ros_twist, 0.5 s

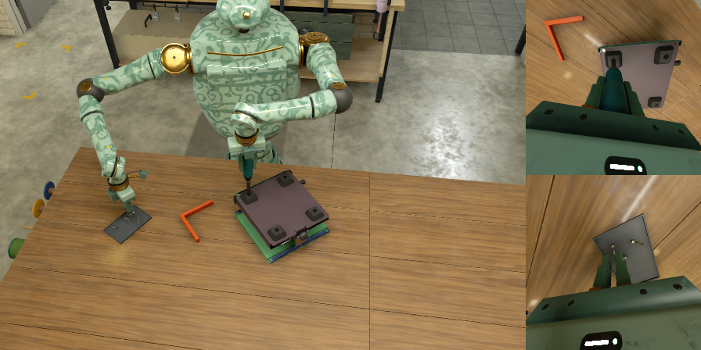R 386 -466 46, 1 0 -100, 82 57 1, 9. L 437 -26 259, 0 -2 -100, -14 99 -2, 31. Base. Camera 1527 -39 1385, -68 4 -73, 9 100 -3

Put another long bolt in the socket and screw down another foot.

right_twist: {linear: {x: 0.000, y: -0.001, z: -0.011}, angular: {x: 0.00, y: 0.00, z: -0.08}}
right_gripper: {position: 0.010}
left_twist: {linear: {x: 0.000, y: -0.001, z: 0.008}, angular: {x: 0.00, y: 0.00, z: 0.00}}
left_gripper: {position: 0.021}
cmd_vel: {linear: {x: 0.000, y: 0.000}, angular: {z: 0.000}}
